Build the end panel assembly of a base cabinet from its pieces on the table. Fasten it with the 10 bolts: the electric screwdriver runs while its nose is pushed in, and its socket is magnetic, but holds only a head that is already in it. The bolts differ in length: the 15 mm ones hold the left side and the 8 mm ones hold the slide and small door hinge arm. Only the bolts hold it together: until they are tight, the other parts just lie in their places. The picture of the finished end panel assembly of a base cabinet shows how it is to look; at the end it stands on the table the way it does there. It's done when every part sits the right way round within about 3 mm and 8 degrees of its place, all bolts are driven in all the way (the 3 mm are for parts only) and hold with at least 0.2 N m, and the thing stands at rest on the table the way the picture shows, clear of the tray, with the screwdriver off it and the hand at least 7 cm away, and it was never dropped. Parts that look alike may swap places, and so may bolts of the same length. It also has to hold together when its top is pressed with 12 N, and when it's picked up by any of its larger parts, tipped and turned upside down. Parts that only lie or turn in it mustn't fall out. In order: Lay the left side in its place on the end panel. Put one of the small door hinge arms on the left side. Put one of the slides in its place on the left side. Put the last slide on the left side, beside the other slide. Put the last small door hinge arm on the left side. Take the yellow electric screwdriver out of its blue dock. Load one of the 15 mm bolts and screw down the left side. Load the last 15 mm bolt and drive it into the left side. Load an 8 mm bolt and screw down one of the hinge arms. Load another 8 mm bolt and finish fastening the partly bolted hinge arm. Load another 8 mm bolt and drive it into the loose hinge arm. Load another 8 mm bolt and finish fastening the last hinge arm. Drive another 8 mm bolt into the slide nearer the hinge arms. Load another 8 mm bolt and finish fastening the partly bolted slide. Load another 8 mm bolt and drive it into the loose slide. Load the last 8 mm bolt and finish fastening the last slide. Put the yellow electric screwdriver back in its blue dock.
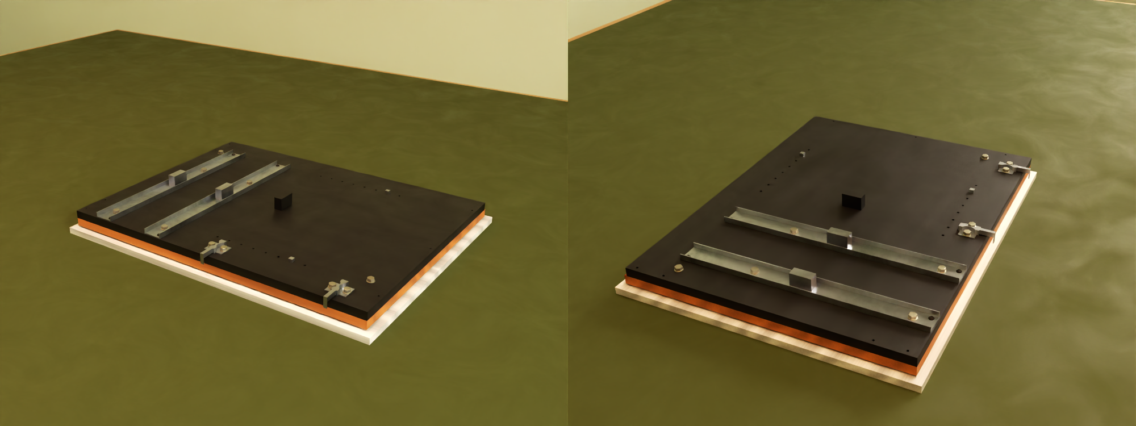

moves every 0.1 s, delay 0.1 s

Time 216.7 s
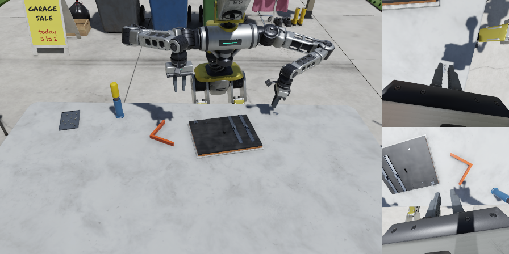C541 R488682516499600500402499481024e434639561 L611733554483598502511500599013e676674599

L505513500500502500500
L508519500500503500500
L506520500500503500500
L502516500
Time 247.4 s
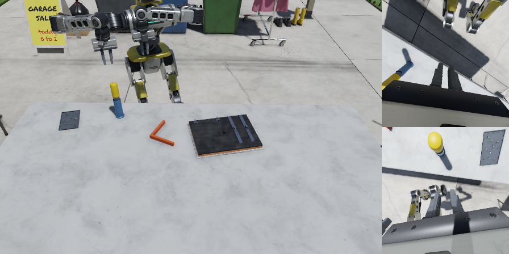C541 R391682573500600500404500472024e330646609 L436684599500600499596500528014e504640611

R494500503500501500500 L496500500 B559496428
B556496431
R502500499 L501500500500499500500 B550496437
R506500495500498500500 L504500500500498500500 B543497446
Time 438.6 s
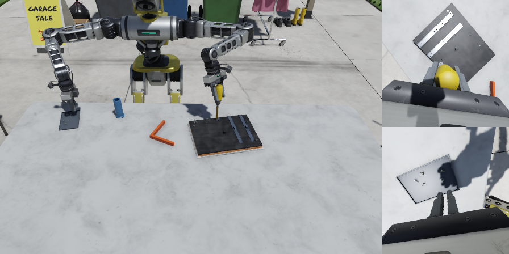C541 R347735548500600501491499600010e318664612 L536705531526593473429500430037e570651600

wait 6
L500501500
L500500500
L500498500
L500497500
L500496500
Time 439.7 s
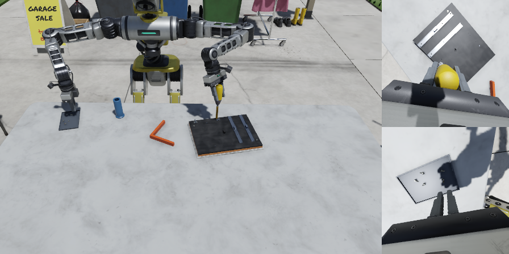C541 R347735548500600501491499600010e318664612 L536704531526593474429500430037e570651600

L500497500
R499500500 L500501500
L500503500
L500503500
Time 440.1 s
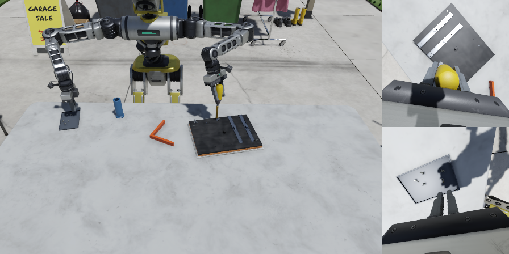C541 R347735548500600501491499600010e318664612 L536704531526593473429500430037e570651600

hold
L500503500
hold
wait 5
L500502500
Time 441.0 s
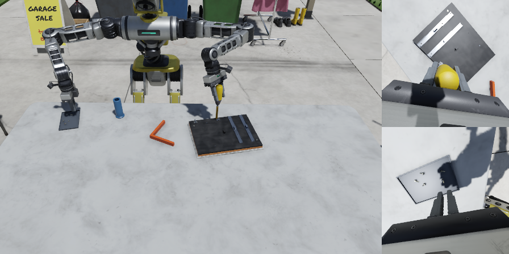C541 R347735548500600501491499600010e318664612 L536705531526593474429500430037e570651600

hold
L500501500
L500500501
L500499501
L500497500
L500496500
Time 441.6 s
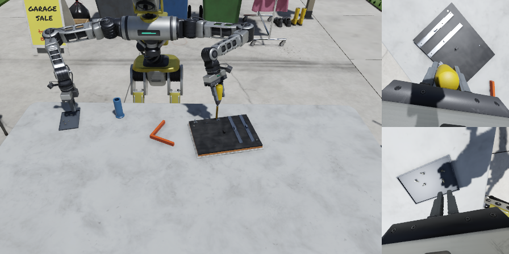C541 R347735548500600501491499600010e318664612 L536704531526593473429500430037e570651600

L500496500
hold
L499499500
L499500500
L499502500
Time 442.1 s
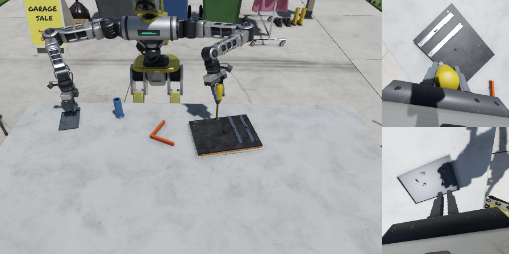C541 R347735548500600501491499600010e318664612 L536704531526593473429500430037e570651600

L499503500
L499502500
L500502500
hold
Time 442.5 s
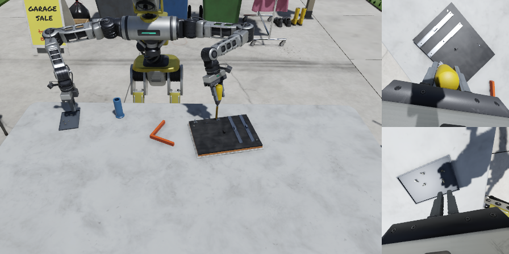C541 R347735548500600501491499600010e318664612 L536704531526593473429500430037e570651600

hold
hold
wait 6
L500501501
L500500501
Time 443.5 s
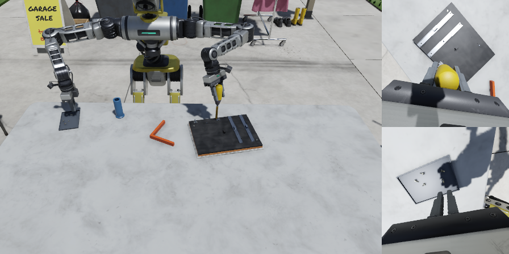C541 R347735548500600501491499600010e318664612 L536705531526593473429500430037e570651600

L500498500
L500496500
L500495500e499495500
hold
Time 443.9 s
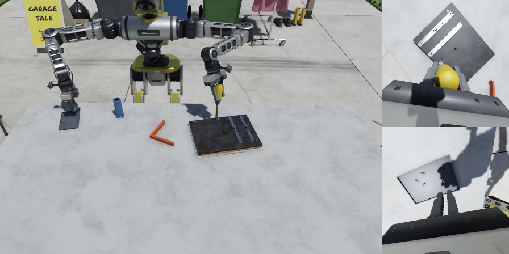C541 R347735548500600501491499600010e318664612 L536704531526593474429500430037e570651600

L499498499
hold
hold
L500500500
L500501499
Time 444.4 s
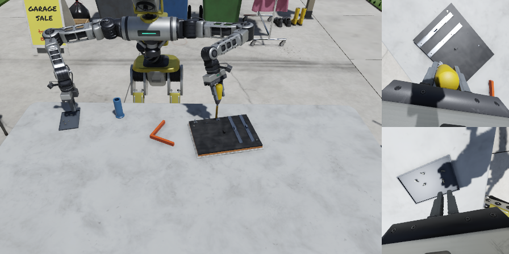C541 R347735548500600501491499600010e318665612 L536703531526593473429500430037e570650600

L500503499
L500503500
hold
hold
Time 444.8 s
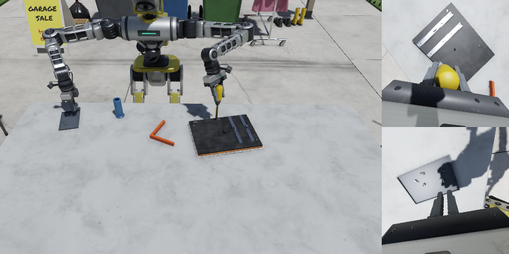C541 R347735548500600501491499600010e318665612 L536705531526593474429500430037e569650600

hold
L500501500
hold
hold
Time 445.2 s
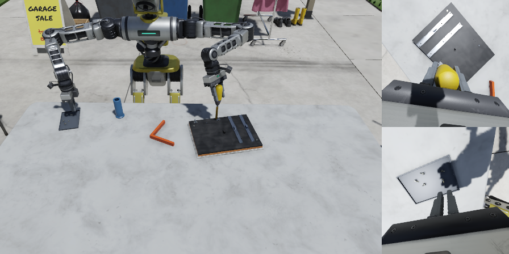C541 R347735548500600501491499600010e318665612 L536705531526593473429500430037e569650600

hold
hold
hold
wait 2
L500500500
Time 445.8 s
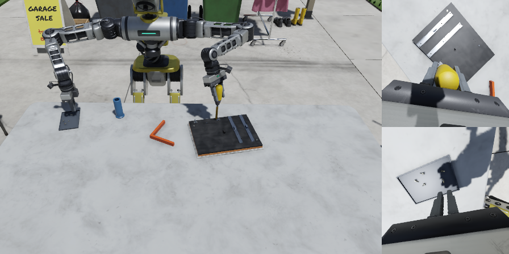C541 R347735548500600501491499600010e318665612 L536705531526593473429500430037e569650600

L500498500
L499496500
L499495500
L500495500
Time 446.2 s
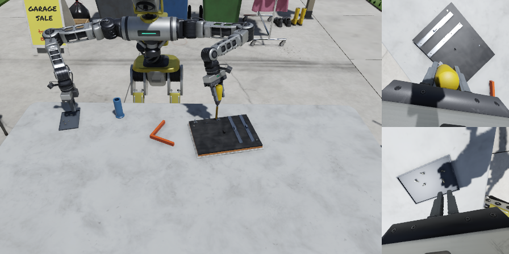C541 R347735548500600501491499600010e318665612 L536704531526593474429500430037e569650600

hold
L500499501
hold
L499501501
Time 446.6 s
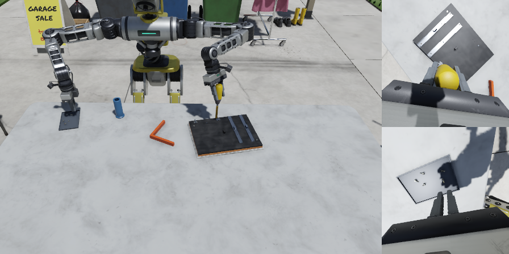C541 R347735548500600501491499600010e318665612 L536703531526593473429500430037e570650600

L499503501
L499503501
hold
L500500500
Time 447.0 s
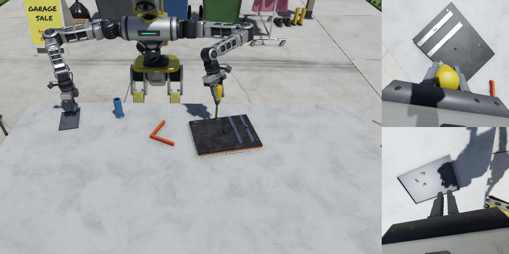C541 R347735548500600501491499600010e318665612 L535705531526593473429500430037e570651600

hold
hold
hold
hold
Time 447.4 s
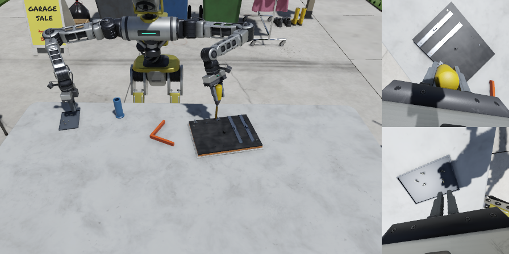C541 R347735548500600501491499600010e318665612 L535705531526593473429500430037e570651600

hold
hold
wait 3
L500499500
L500497500
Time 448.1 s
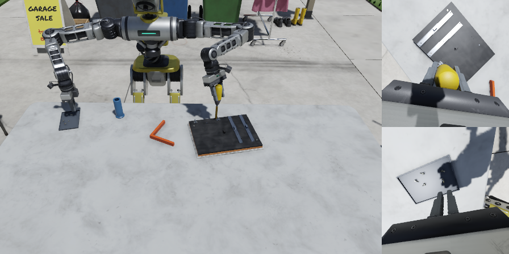C541 R347735548500600501491499600010e318665612 L535705531526593474429500430037e570651600

L500495500
L500495500
hold
L500501500
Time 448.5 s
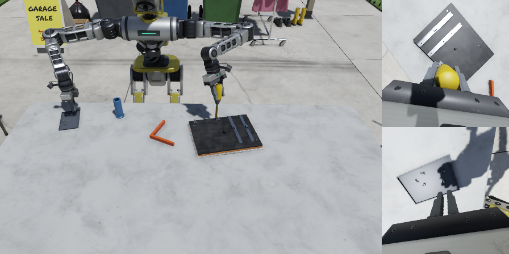C541 R347735548500600501491499600010e318665612 L536703531526593473429500430037e570650600

L500503500
L500503500
L500502500
hold
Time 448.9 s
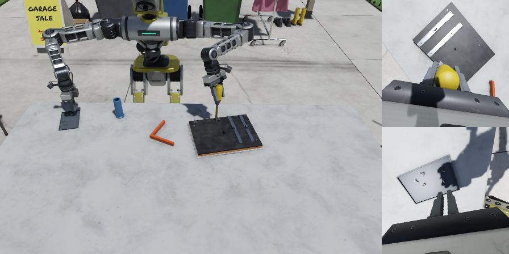C541 R347735548500600501491499600010e318665612 L536705531526593474429500430037e570651600

hold
hold
hold
hold
hold
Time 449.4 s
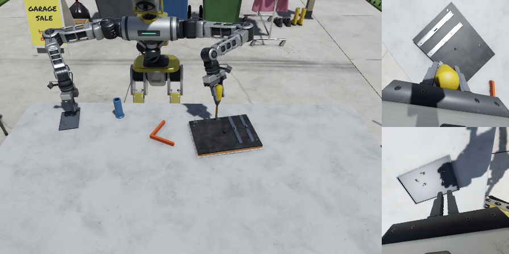C541 R347735548500600501491499600010e318665612 L536705531526593473429500430037e570651600

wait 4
L501500500
L501498500
L501496500
L500494500
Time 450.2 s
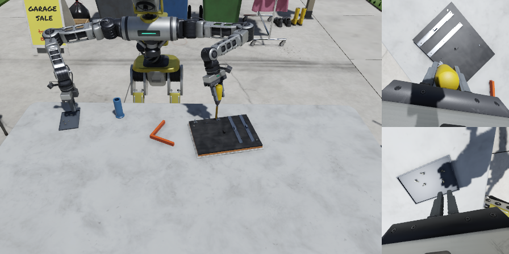C541 R347735548500600501491499600010e318665612 L536705531526593474429500430037e570651600

L500495499
hold
L499499499
L499501499
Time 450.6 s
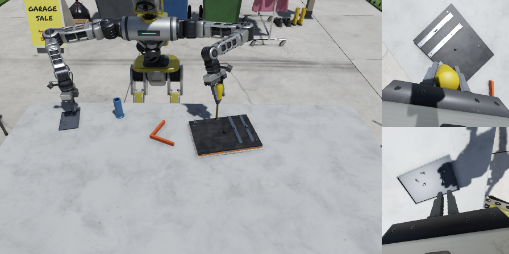C541 R347735548500600501491499600010e318665612 L536703531526593474429500430037e570650600

L499502499
L499503500
L500502500
L500501500
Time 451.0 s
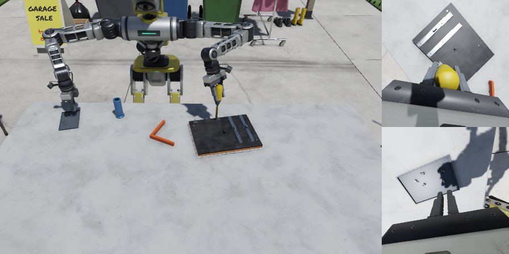C541 R347735548500600501491499600010e318665612 L536705531526593474429500430037e569651599

hold
hold
hold
hold
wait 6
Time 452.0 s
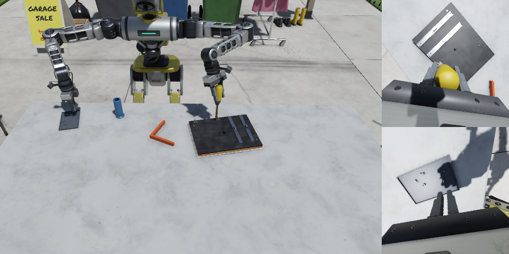C541 R347735548500600501491499600010e318665612 L536705531526593473429500430037e569651599

hold
hold
hold
hold
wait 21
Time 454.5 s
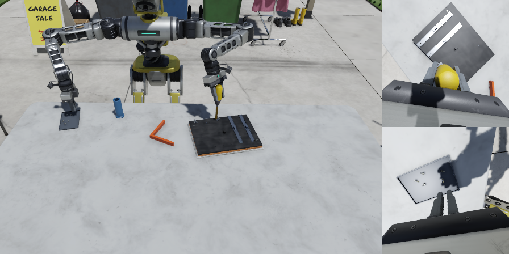C541 R347735548500600501491499600010e318665612 L536705531526593474429500430037e569651599

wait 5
L500500500
L500498500
L500494500
L500491500
L501490501
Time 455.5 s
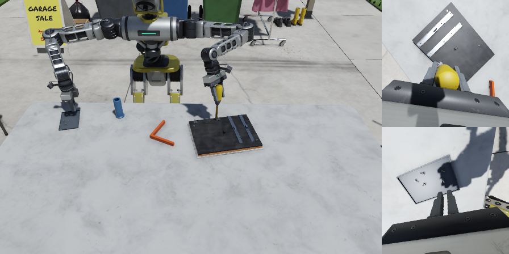C541 R347735548500600501491499600010e318665612 L536704531526593474429500430037e569651600

L502492501
L502496501
hold
hold
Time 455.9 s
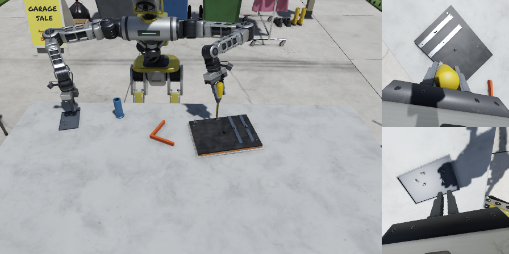C541 R347735548500600501491499600010e318665612 L536701531526593474429500430037e570650600

hold
hold
hold
hold
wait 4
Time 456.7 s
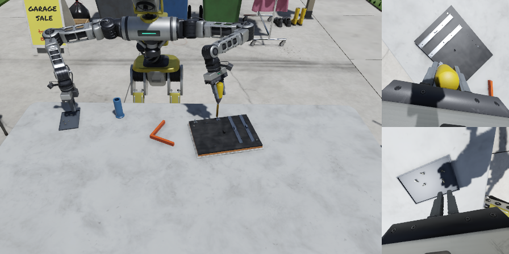C541 R347735548500600501491499600010e318665612 L536701531526593473429500430037e570650600

hold
hold
hold
hold
hold
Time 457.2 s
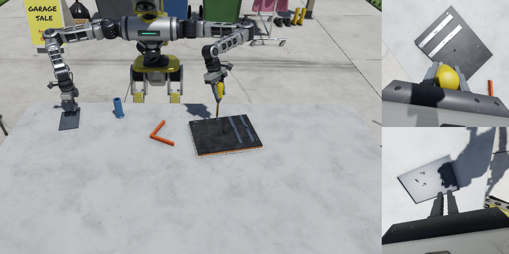C541 R347735548500600501491499600010e318665612 L536701531526593473429500430037e570650600

hold
hold
hold
hold
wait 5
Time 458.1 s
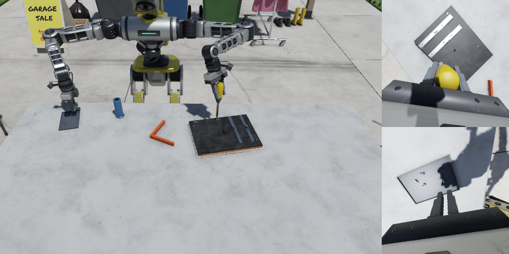C541 R347735548500600501491499600010e318665612 L536701531526593473429500430037e570650600

hold
hold
hold
hold
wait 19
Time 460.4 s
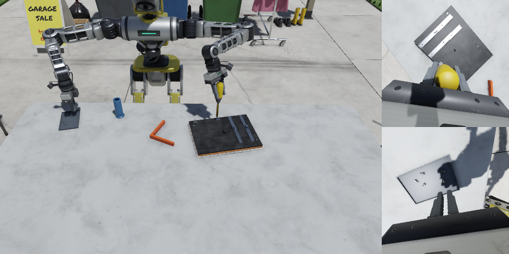C541 R347735548500600501491499600010e318665612 L536701531526593473429500430037e570650600

hold
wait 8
L501499501
L502501501
L502503501
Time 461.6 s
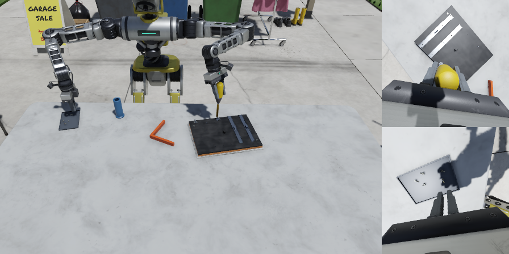C541 R347735548500600501491499600010e318665612 L537701531526593473429500430037e570650601

L501505501
L500504501
L500502501
hold
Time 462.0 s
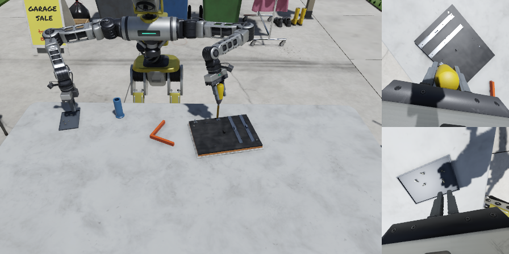C541 R347735548500600501491499600010e318665612 L537704532526593473429500430037e570651601

hold
L500499500
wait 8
L499500500
L499501499
L500502499
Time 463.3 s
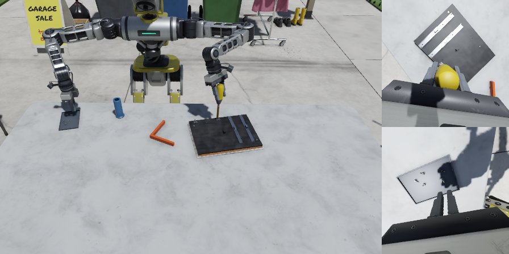C541 R347735548500600501491499600010e318665612 L537704531526593473429500430037e570651601

L500502500
L500502500
hold
hold
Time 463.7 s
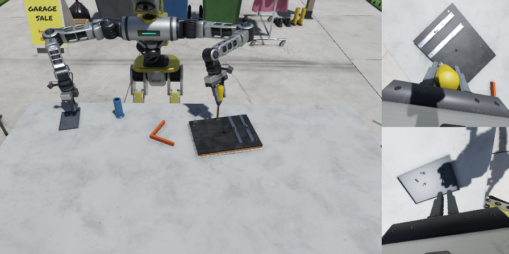C541 R347735548500600501491499600010e318665612 L537705531526593473429500430037e570651601

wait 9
L499500501
L498501501
L500501500
L502501499
L502501500
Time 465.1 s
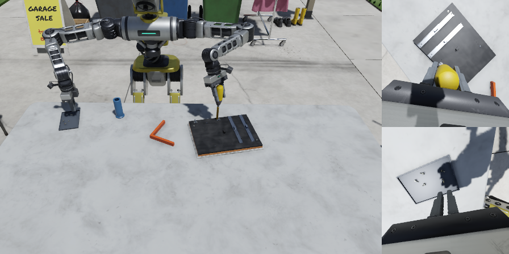C541 R347735548500600501491499600010e318665612 L537705531526593473429500430037e570651601

L499500502
L498500503501500500500
L497500503
L498500500
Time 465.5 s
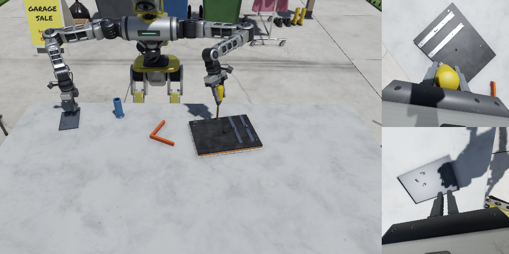C541 R347735548500600501491499600010e318665612 L537705532526593474429500430037e570651601

L500500498
L501501496
L501500495
L501500498
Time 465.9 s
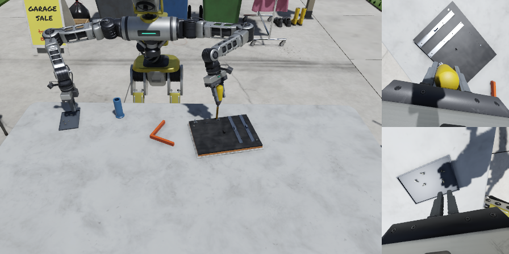C541 R347735548500600501491499600010e318665612 L537706531525593475429500430037e570651600

L501499501
L502500503
L502500504
L501501503
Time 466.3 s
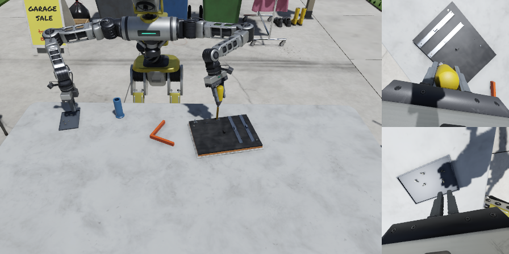C541 R347735548500600501491499600010e318665612 L537706531525593474429500430037e570652601

L499501500
hold
hold
hold
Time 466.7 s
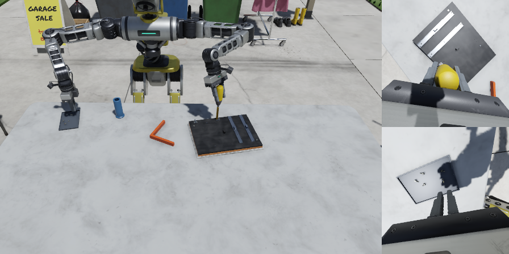C541 R347735548500600501491499600010e318665612 L537706531525593473429500430037e570652601

hold
hold
hold
hold
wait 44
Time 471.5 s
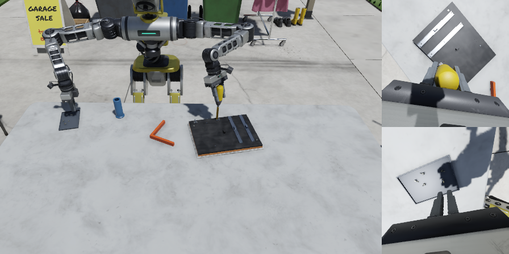C541 R347735548500600501491499600010e318665612 L537706531525593473429499430037e570652601

hold
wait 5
R499502500
R498506500500499500500
R495511500500497500500
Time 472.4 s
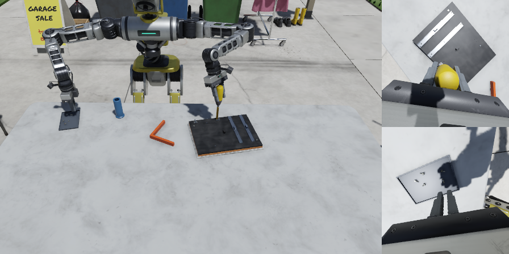C541 R347735548500600501491499600010e318665612 L537706531525593473429499430037e570652601

R492515499500496500500e500499498 L500502501
R493516500500497500500 L501504501e500498499
R497512500e501502499 L501505501
R499509501 L500505501
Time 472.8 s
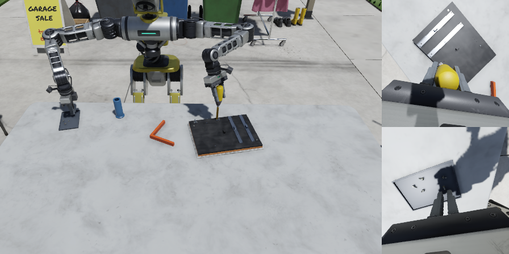C541 R344742548500600501486499599010e318665611 L537706531525593473429499430037e570651601

R500506501
R500502499
hold
hold
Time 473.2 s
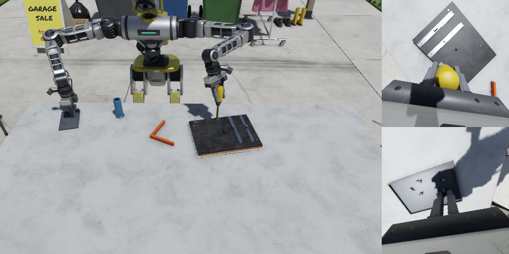C541 R344744548500600501487499599010e318666611 L537706531526593473429499430037e570652601

R500500500500500500497
L501504500
hold
hold
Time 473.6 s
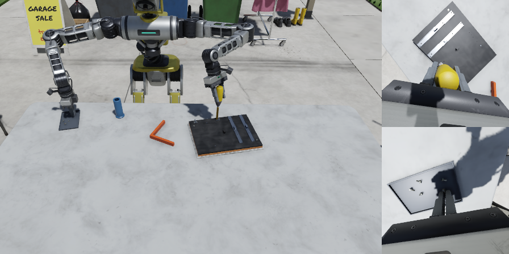C541 R344744548500600500486500599004e318666611 L537707531525593473429499430037e570652601

hold
hold
R499499500
R497499500
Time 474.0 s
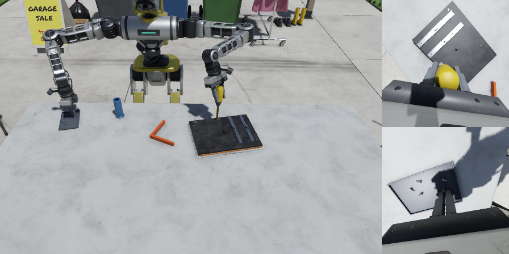C541 R344744548500600500486500599004e318666611 L537707531525593473429499430037e570652601

R496500499 L500503500
R497501499
R498502499 L500504501
hold
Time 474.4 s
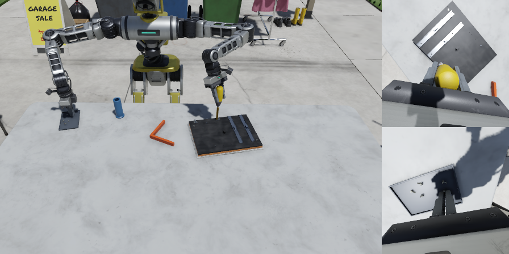C541 R342744548500600500486500599004e318666612 L537707531526593474429500430037e570652600

R499502500 L500503500
L500503500
L500503501
R499502500500500500495
